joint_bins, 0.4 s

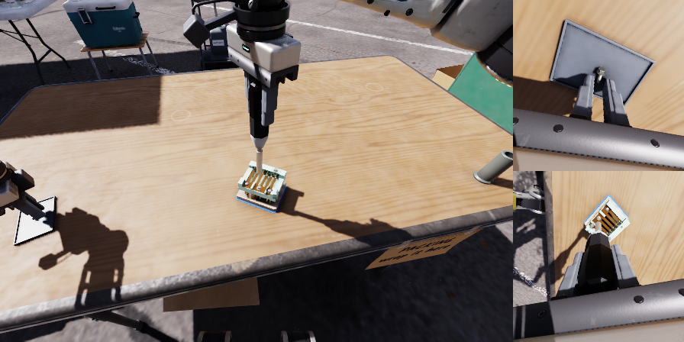R joints 100 13 -83 84 -81 101 -51, 444 -8 279, 0 -1 -100, 83 55 -1, 33. L joints 39 73 -51 72 81 -76 -55, 399 540 25, -1 -1 -100, 78 63 -1, 14. Torso joints 387. Base. Head 0 49. Camera 118 0 497, 66 0 -75, 0 -100 0

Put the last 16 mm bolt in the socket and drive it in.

128 128 128 128 128 128 128 0 127 126 127 126 127 130 128 32 128 128 128 128 128 128
